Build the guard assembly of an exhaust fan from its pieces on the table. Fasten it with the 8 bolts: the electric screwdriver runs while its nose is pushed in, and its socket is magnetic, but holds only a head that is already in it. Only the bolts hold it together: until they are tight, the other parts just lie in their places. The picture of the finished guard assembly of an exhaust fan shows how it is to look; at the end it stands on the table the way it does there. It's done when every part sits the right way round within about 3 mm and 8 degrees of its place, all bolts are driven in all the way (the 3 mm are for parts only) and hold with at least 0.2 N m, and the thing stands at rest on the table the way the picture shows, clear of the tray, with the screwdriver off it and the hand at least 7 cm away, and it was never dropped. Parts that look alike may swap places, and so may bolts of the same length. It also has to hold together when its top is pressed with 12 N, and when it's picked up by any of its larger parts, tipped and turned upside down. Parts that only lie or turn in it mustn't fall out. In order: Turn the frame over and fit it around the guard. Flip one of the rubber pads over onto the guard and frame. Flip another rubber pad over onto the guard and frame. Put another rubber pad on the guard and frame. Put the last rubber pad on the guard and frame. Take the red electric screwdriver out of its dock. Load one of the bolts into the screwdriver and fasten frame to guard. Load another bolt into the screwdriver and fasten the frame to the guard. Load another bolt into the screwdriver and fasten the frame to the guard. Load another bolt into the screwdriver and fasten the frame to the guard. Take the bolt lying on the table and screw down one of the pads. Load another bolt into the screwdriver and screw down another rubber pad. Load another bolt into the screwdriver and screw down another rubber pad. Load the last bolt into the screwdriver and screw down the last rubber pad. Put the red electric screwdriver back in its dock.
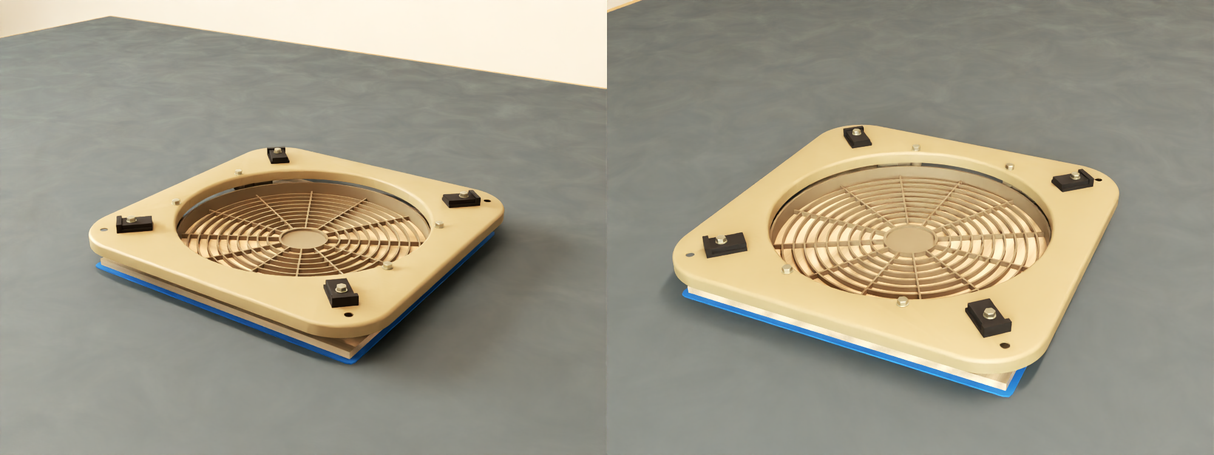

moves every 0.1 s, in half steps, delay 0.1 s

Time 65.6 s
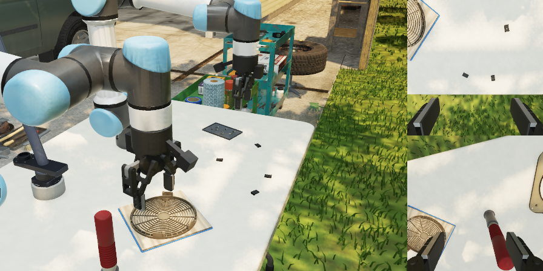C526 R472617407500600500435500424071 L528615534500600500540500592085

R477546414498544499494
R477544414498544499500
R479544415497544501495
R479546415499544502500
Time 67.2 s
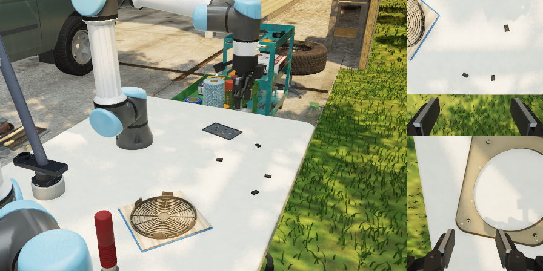C526 R453658331500600500412500547053 L528615534500600500540500592085

R487544442500528500500
R491544463499518502500
R496540482497510501500
R499532493
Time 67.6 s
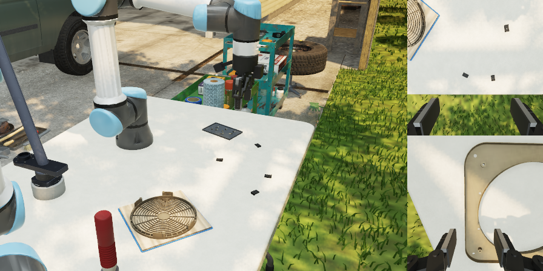C526 R451667322500600500420500561049 L528615534500600500540500592085

R499522497
R500510500
hold
hold
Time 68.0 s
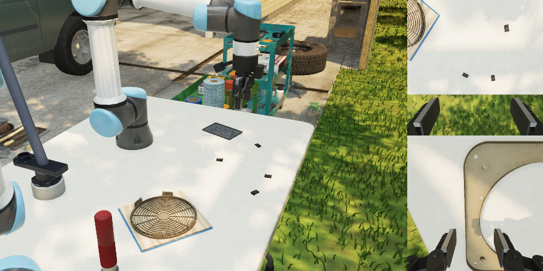C526 R451670321500600499420500561049 L528615534500600500540500592085

hold
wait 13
R500506500
R501516498
R502528497
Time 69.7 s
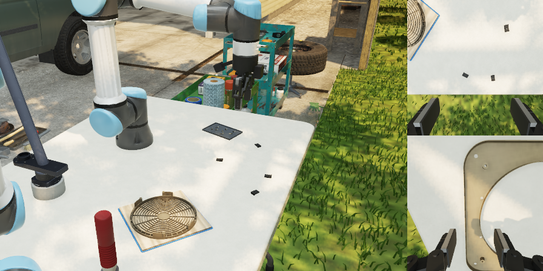C526 R451672321500600499420500561049 L528615534500600500540500592085

R502538497
R503538499
R502530501
R500520500
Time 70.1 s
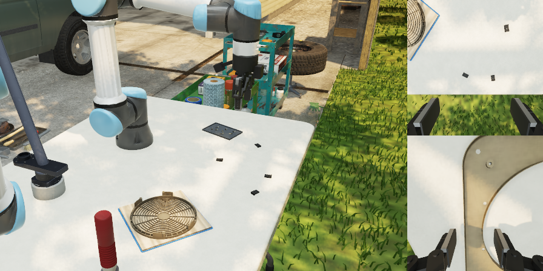C526 R452679321500600499420500561049 L528615534500600500540500592085

R498514499
R500508500
hold
hold
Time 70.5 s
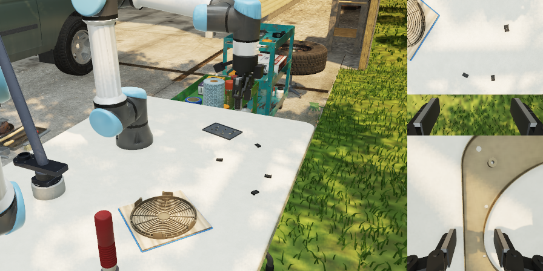C526 R451681321500600499420500561049 L528615534500600500540500592085

R500500500500500500460
R500500500500500500460
R500500500500500500460
R500500500500500500490
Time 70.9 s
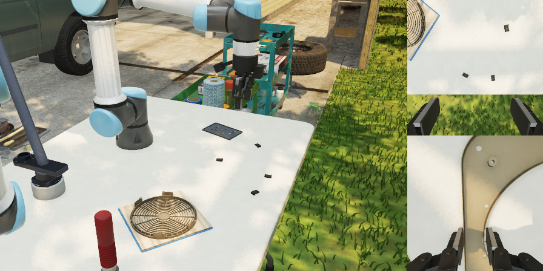C526 R452681321500600499420500561028 L528615534500600500540500592085

R500502500500500500490
R500502500500500500490
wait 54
R498498499 L499498497
R498490499 L496494491498504496500
R498478499 L489488478494510494496
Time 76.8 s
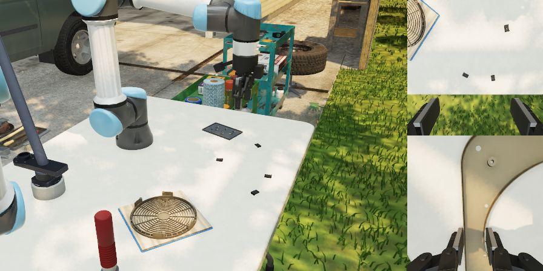C526 R451681321500600499421500561028 L528614534500600500540500592085

R498464499 L483478465492516491500
R500450500 L477472450489520487495
R504432505504502505500 L468464434484526484500
R512424516510506506500 L464458422481532480495
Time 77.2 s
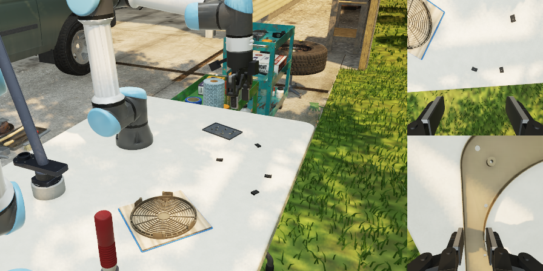C526 R451672321500600499421501561028 L523609524508599492552503585076

R525430537524510511500 L463454419481534478500
R536442559534514517500 L466456419481534478495
R546448574539518520500 L466454419481536478500
R546452581543520522500 L464456418481536478496
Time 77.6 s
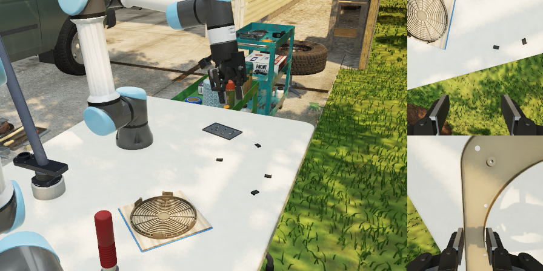C526 R457658331492598517428483567028 L515599506520595475573503569066

R539450586547522527500 L460456413479536477500
R530444588550524530500 L457456414479536477494
R523440589549524535500 L455452413479536477500
R517438588547524538500 L458450416480536475496
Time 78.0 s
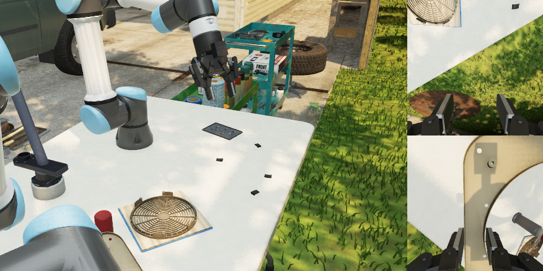C526 R465646349480584550447448567028 L506589488527586456589496546056

R510436588548526541500 L459450417480536475500
R504434590548526545500 L462452417480536475497
R496436588548524550500 L461456414480536475500
R487440584545522551500 L461456414478534474500
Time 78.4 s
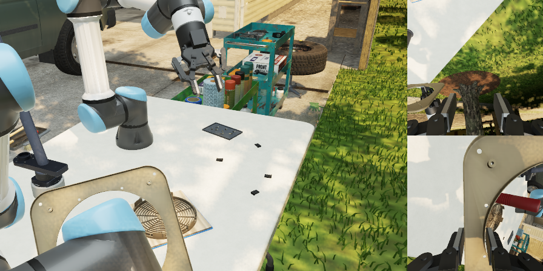C526 R466632369470555578481417552028 L498578469528573438596483523049

R478438584544520552500 L463456415478534474500
R473436584542518556500 L460456416478534474500
R468438581539516557500 L459454415477534471500
R461440577537514556500 L458454419477534471500
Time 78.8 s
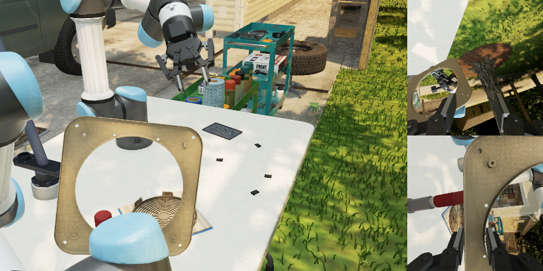C526 R461619387469517594523406525028 L489569451523558422594465502049

R453440570536512555500 L461456423478532474500
R447444565533508555500 L468464427481526478500
R443450560531506552500 L481482436486518485500
R444456554526504547500 L489496446490512490500
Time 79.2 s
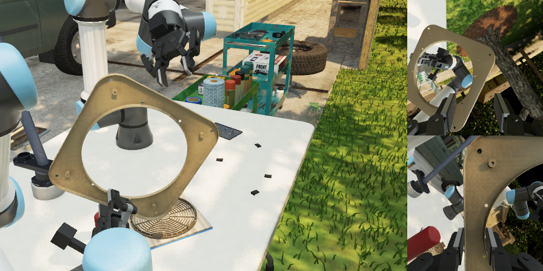C526 R450607403478481596562422499028 L481560434514543411585448489049

R453464542521502537500 L496506450494508494500
R463472532515500527500 L499510453495506497500
R475480520511500518500 L502512464497502498500
R486488513506500510500 L504510477
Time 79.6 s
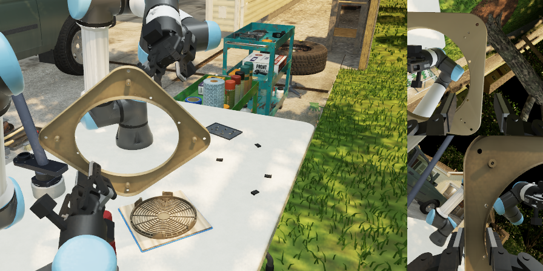C526 R441599412487463592580442488028 L480561423511539409582444486049

hold
R497498501
hold
R500500500
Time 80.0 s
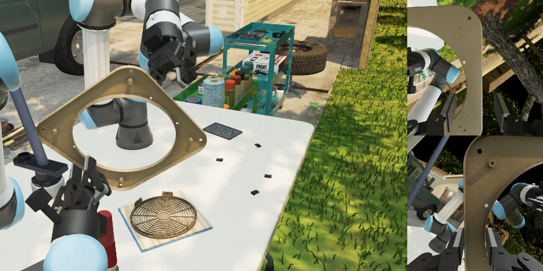C526 R439598413489461591582444487028 L481562421511539409582444486049

L500500500
R500500500501500498500
hold
hold
hold
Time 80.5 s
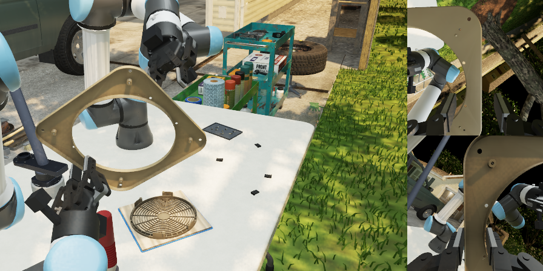C526 R439598413488461591582444487028 L481562421511539409582444486049

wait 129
L501504494497500501500
L501508487493500501500
L501516478488500500500
L502518471486500501500
L502518471488500500500
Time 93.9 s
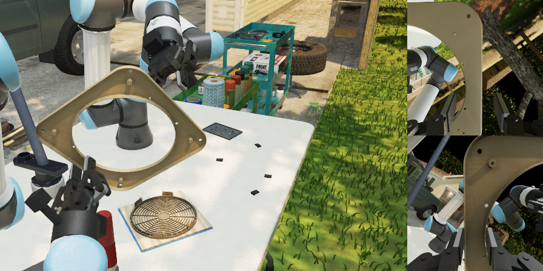C526 R439598413488461591582444487028 L481564418512533406582444490049

L501512478
L502506485
L502504488
hold
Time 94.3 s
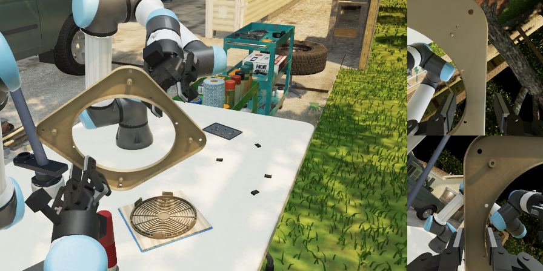C526 R439598413488461591582444487028 L481567413511530405582443492049

hold
L500500500500500500460
L500500500500500500460
L500500500500500500460
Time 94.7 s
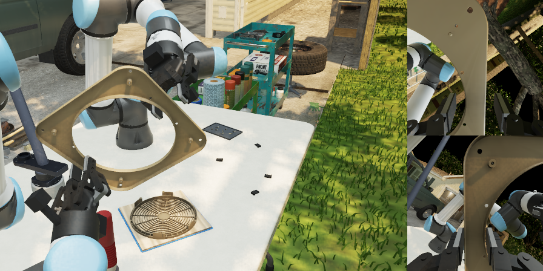C526 R439598413488461591582444487028 L481567413511530405582443492035

R500500500499498497500 L502500501500500500490
L502500501500500500490
L502500501500500500490
hold
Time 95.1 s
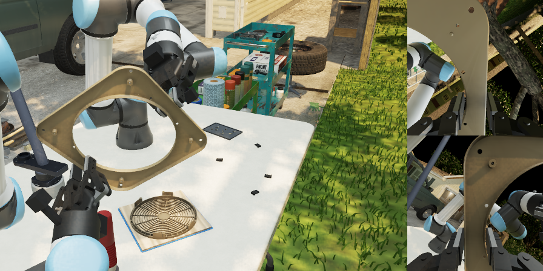C526 R439598413488461591582444487028 L481567413512529405582443493028

L500500500
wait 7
R500500500500500500520
hold
hold
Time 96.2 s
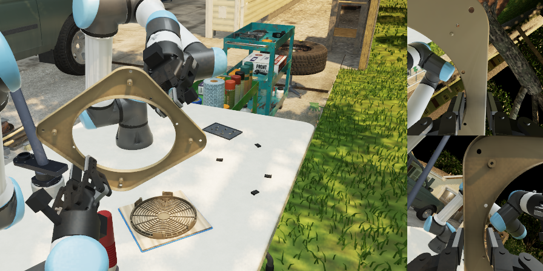C526 R439598413488461591582444487049 L481567413512529405582443493028

L500498500
hold
hold
R499500497
R501504489
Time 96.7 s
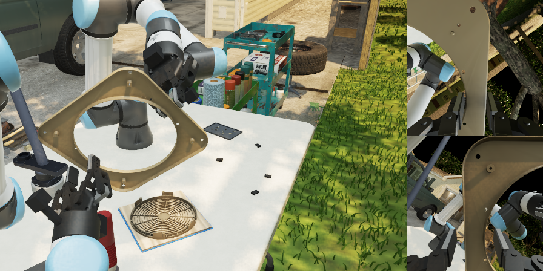C526 R439598412488461591582444487048 L481567413512529405582443492028

R504510477 L500498504
R504518461 L499496513
R503522454 L497494526
R503516463 L495498541504502500500
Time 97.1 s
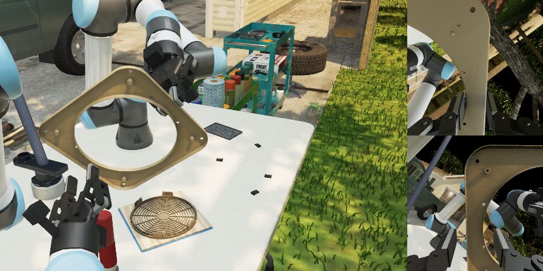C526 R440602405488461591582444487048 L481566416512529405582443493028

R503508479 L496516553512506500500
L498556552524510498500
L499590546534512496500
R500500500 L500602541540514495500
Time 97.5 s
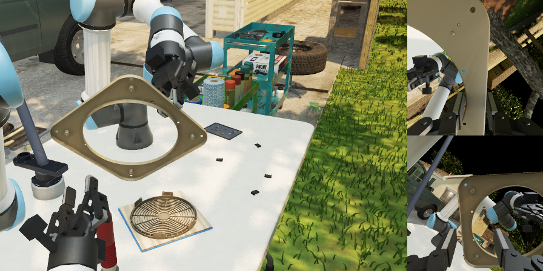C526 R440603402488461591582444487048 L481578427507543410579442478028

L500602541540514495500
L502600540540512495500
L502596540540512495500
L498594540539514497500
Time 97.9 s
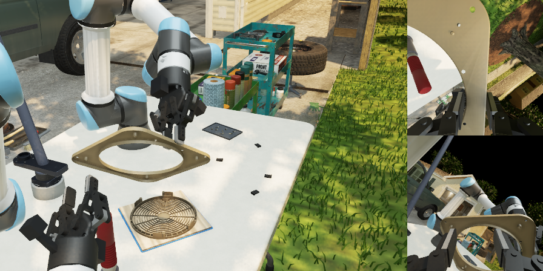C526 R440603402488461591582444487048 L481600436502567426572448454028

L497596542537514496500
L497598542538512494500
L498598540538512494500
L499600543540512495500
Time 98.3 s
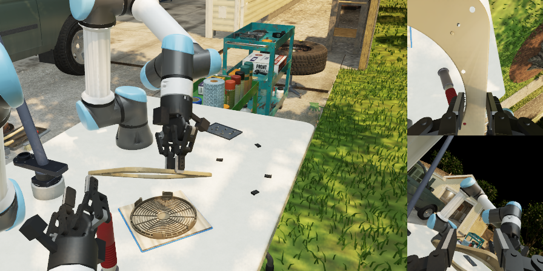C526 R440603402488461591582444487048 L480622445499585447563460434028

L499598543540512495500
L499594543538514494500
L500596544538514494500
L503596543538512494500
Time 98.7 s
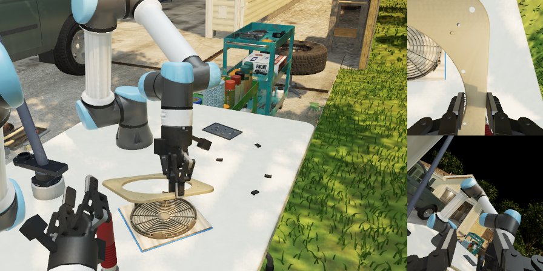C526 R440603402488461591582444487048 L480644454499596473553478418028

L503592539535510495500
L503578527526508494500
L500566516518506496500
L499560511512502500500
